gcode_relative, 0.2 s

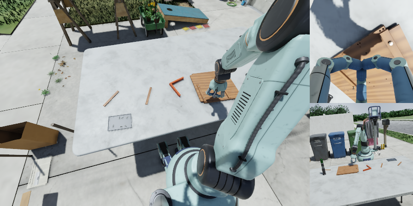R 311 -288 60, -9 -26 -96, 94 29 -17, 0, tips 0 -7 132, 7 4 133, -7 4 132. Base. Head -14 62. Camera 41 194 650, 46 -11 -88, -24 -97 0

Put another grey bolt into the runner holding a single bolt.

G91 G1 X-2.1 Y-29.9 Z-0.3 A-1.0 B-0.1 C-4.6 S0.0
